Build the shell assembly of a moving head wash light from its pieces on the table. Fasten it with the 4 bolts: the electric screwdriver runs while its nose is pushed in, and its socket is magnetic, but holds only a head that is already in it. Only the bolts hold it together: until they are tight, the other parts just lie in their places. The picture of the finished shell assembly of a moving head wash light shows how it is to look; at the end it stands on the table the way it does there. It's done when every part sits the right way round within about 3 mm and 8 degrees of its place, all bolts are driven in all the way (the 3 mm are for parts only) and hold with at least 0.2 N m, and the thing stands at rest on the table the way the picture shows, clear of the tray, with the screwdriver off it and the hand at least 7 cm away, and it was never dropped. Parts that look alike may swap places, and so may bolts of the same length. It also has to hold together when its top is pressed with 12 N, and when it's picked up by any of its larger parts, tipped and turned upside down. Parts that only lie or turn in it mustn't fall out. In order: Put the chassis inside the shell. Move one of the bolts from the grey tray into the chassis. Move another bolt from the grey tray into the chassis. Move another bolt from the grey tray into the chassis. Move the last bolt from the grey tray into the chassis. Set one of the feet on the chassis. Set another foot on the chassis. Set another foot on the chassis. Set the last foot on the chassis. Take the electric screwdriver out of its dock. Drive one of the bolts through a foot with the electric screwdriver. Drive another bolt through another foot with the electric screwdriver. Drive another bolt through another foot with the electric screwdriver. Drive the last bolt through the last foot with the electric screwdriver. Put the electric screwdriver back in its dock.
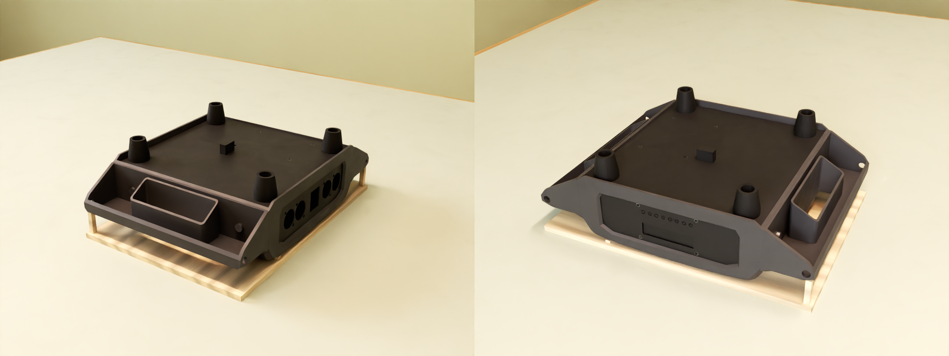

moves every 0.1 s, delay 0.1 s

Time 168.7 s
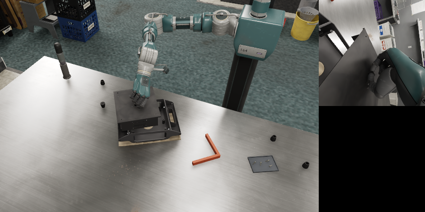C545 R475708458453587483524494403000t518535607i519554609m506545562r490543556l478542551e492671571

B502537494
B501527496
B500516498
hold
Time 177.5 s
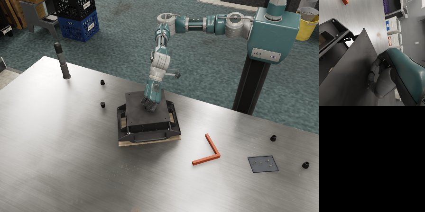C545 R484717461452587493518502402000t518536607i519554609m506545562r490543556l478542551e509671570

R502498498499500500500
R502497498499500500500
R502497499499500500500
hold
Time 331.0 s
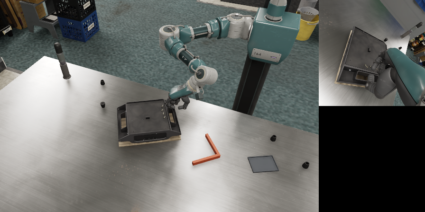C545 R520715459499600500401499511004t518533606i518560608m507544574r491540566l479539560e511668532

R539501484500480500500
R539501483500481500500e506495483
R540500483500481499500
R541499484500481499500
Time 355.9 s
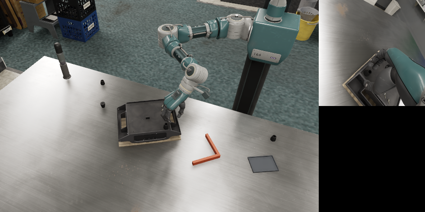C545 R516715447500600500414500449036t515522624i524572625m506572625r490540566l478539560e510669538

R527501500500481500500
R526499500499481500500
R526498499500481500500
R526498498500481500500
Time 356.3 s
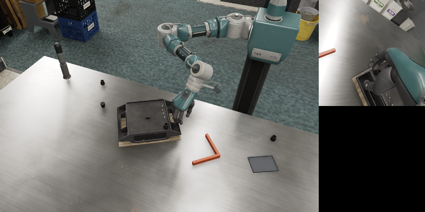C545 R527716447500600500431500427036t515522624i524572625m506572625r490540566l478539560e509669541

R526498498500481499500
R526499500500481499500
R525499500500481500500
R526499500500481500500
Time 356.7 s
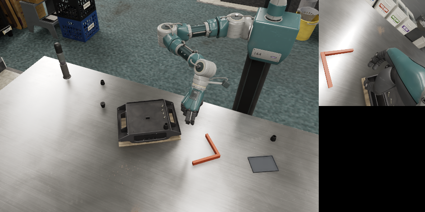C545 R537715446500600501454501411036t515522624i524572625m506572625r490540566l478539560e509670541

R527499500500480500500e499497501
R527499499500481499500
R526498499500481499500
R525498498499481500500
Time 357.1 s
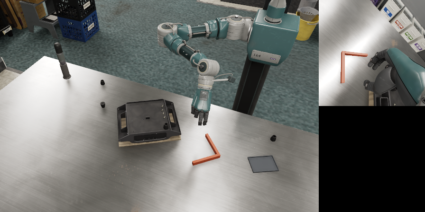C545 R548715446500600501480501402036t515522624i524572625m506572625r490540566l478539560e509669541

R525500500499481500500
R525500500500481500500
R525500500500481500500
R526500500500481499500
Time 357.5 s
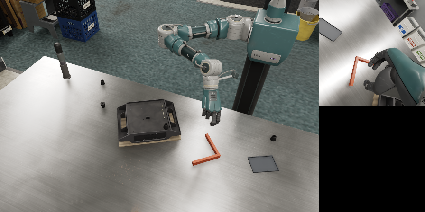C545 R558715445500600500508500400036t515522624i524572625m506572625r490540566l478539560e509669539

R526500500500481499500
R526500499500481500500
R527500498500481500500e503499487
R527499499500481500500
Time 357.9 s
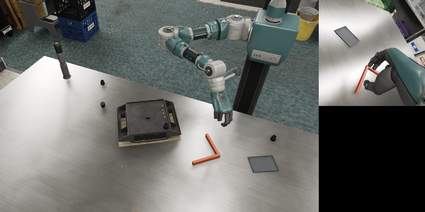C545 R568715445500600500535500406036t515522624i524572625m506572625r490540566l478539560e510670535

R527499499500481500500
R526499499500481500500
R525499499500481500500
R525499499500481500500
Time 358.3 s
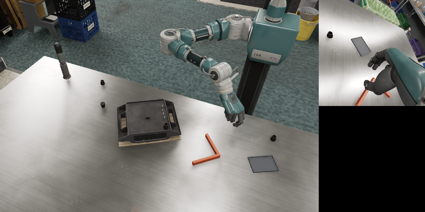C545 R579715445500600500560500420036t515522624i524572625m506572625r490540566l478539560e512670528

R526499499500481499500
R527499500500481499500
R527500499500481500500
R527500498500481500500e511501477
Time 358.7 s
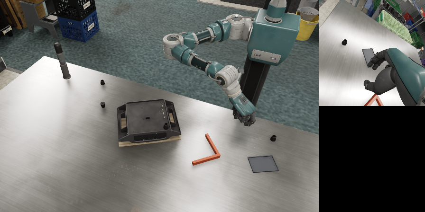C545 R589715444500600500579500439036t515522624i524572625m506572625r490540566l478539560e516672520

R527500498500481500500
R527499500500481500500
R527499501500481500500
R527500500500481500500
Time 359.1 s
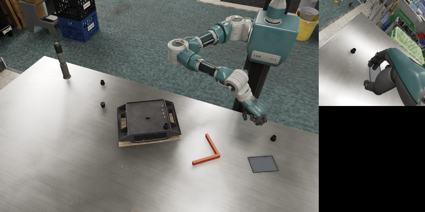C545 R600715444500600501593500464036t515522624i524572625m506572625r490540566l478539560e521673510

R527500499500481500500
R526501499500481500500
R526501499500481500500
R526501499500481500500
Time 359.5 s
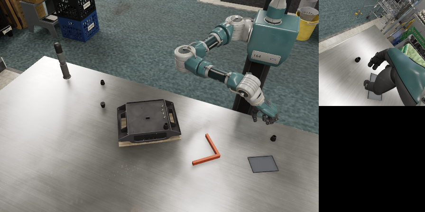C545 R611715443500600501600500491036t515522624i524572625m506572625r490540566l478539560e529675501

R526500499500481500500e524500477
R527499498500481500500
R527500498500481500500
R526502499500481500500
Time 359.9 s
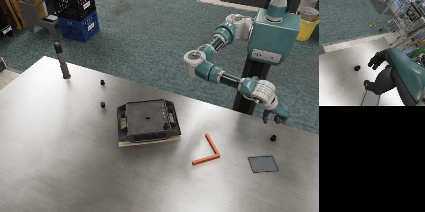C545 R622715443500600501598500519036t515522624i524572625m506572625r490540566l478539560e539675491

R525504499500481500500
R525509499500481500500
R525517499500482500500
R524524500500483500500
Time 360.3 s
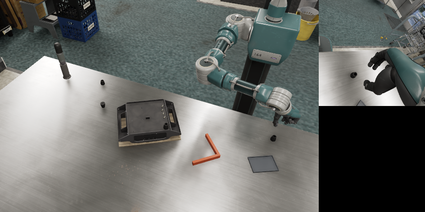C545 R632718442500600501589499545036t515522624i524572625m506572625r490540566l478539560e551678483

R520528500499487500500e525511489
R513530500499491500500
R506525500
R502517501
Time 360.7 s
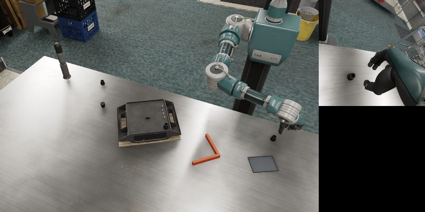C545 R639730442500600501580499560036t515522624i524572625m506572625r490540566l478539560e561682479

R500509501500500500500
hold
hold
hold
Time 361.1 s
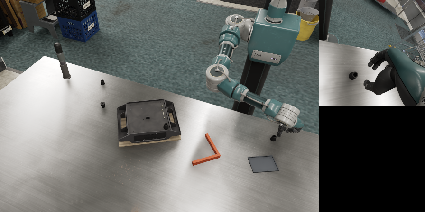C545 R639733442500600501580499560036t515522624i524572625m506572625r490540566l478539560e562685479

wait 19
R501500501t500497500i500503500m500503500
R499503503
R496508505
R492515509t500498501
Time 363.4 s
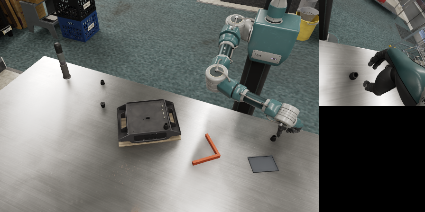C545 R638734443500600501580499560040t515520624i524575625m506575625r490540566l478539560e562686479

R489521512500500501500
R490523511e490509508
R493521506
R498516503
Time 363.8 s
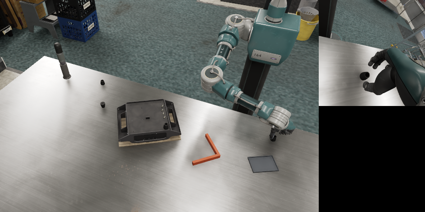C545 R634742446499600501580500560042t515518625i524575625m506575625r490540566l478539560e558689482

R500512501
R501506500
hold
hold
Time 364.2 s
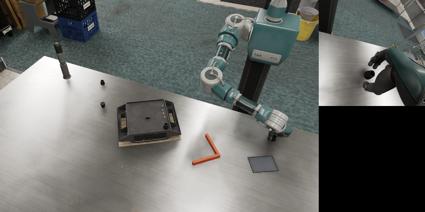C545 R633747447499600501580500560042t515518625i524575625m506575625r490540566l478539560e557692483

Rt500503500i500498500m500498500
Rt500506500i500495500m500495500
Rt500506500
Rt500506500i500495500m500495500
Rt500505500i500495500m500495500
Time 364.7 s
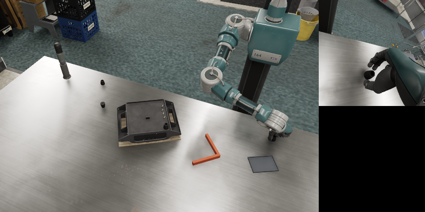C545 R633747447499600501580500560032t515524625i524571625m506571625r490540566l478539560e557692483

Rt500505500i500495500m500495500
Rt500505500i500495500m500495500
Rt500505500i500495500m500495500
Rt500506500i500495500m500495500
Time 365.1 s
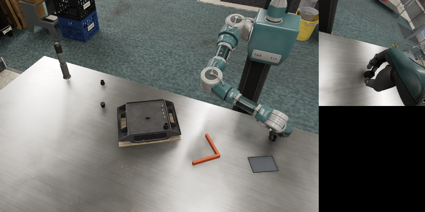C545 R633747447499600501580500560020t515530625i524564625m506564625r490540566l478539560e557692483

Rt500506500i500495500m500498500
Rt500500499i500495500m500501500
Rt500500499i500495500m500500499
Rt500506498i500499499m500498499
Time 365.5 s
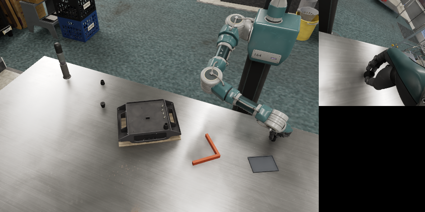C545 R633747447499600501580500560015t515531625i524559626m506564626r490540566l478539560e557692483

Rt501512498i499498499m500495499r500500499l501500498
Rt501513498r500500497
Rt501510498i499497499l501500497
Ri499496499m500495498r500500497
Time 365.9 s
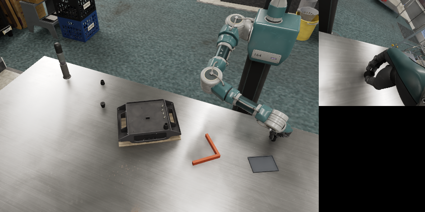C545 R633747446499600501580500560013t515533625i524559626m506564626r490540564l479539558e557692483

Rr500500497l500500497
Rr500500497
Rr500500497l500500498
Rl500501498
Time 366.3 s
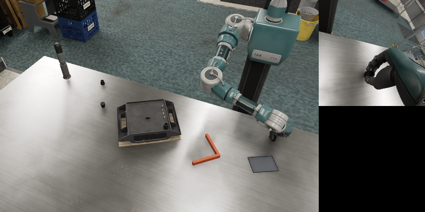C545 R633747447499600501580500560013t515533625i524559626m506563626r490540560l479539555e557692483

Rr500501498
hold
R501500501r500501499l500501499
R501496501r500501499
R501490501r500501499
R500482500m500494498r500501499
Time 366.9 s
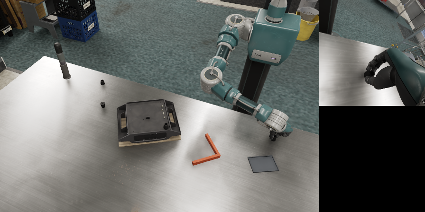C545 R633746447499600501580500560013t515533625i524559626m506563626r490541558l479541552e557692483

R499474501
R497465502500501500500e492481498
R493458503t500509497
R482457506500503500500
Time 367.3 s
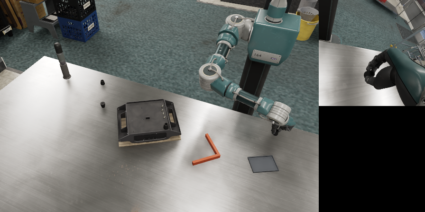C545 R632734447500600500581500559013t515533625i524559626m507563626r490542557l479541552e555687482

R472462510500504500500
R462472513500506500500e465486521
R457482514500507500500
R453491515500507500500
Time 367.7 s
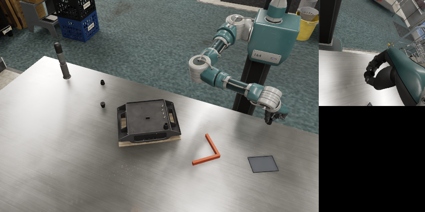C545 R619719451500600500584500554013t515533625i524559626m507563626r490542557l479541552e544679487

R452498515501507500500
R449501516501507500500e466499537
R447502517501507501500
R447500516500507501500
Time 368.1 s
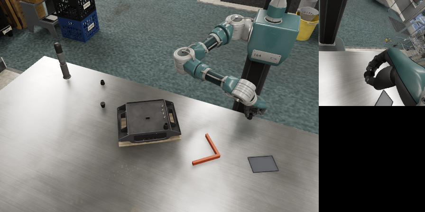C545 R598718457500600500590500545013t515533625i524559626m507563626r490542557l479541552e528679502

R449498513500507500500
R450497514500507500500e479495538
R450498516501507501500
R451497518501507501500m499494497
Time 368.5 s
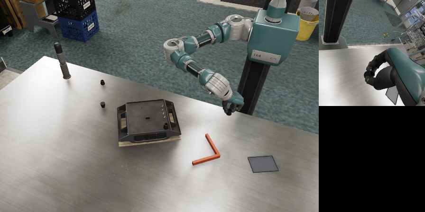C545 R576718463500600500594500535013t515533625i524559626m507563626r490542557l479541552e517678519

R451498518501508500500
R452499517500508500500e489494537
R452501517500507501500i500497499
R451501518500507501500
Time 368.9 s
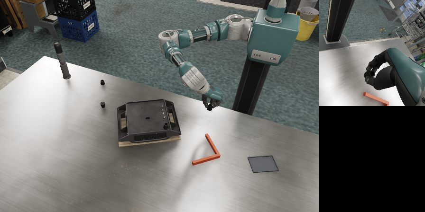C545 R554717470501600500597499524013t515533625i523559626m506563625r490542557l479541552e511676535

R450501518500507501500
R449500519500507501500
R450499519500507501500
R451500519500507500500e498494521
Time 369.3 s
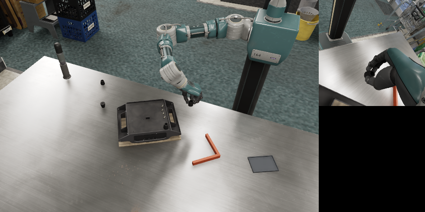C545 R533718477500600500599500514012t515533625i524558625m506563625r490542557l479541552e508674548

R451502518501507500500
R450501517501508501500
R451498516500507501500
R455497514500507501500
